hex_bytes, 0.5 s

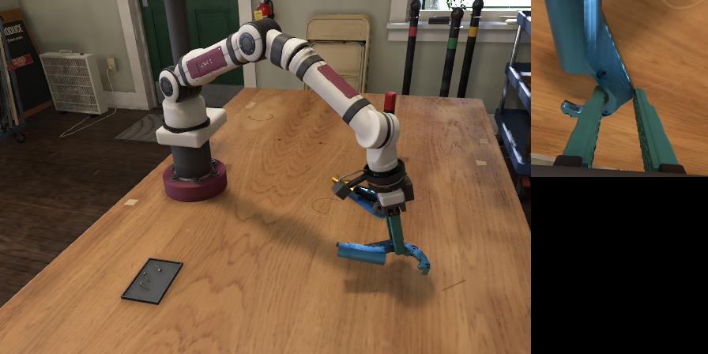R 227 519 646, 24 97 3, 0 -3 100, 31. Camera 581, -2 49 87, 100 5 0

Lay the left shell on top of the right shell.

7ADAF1736AAC90DB5CFFF
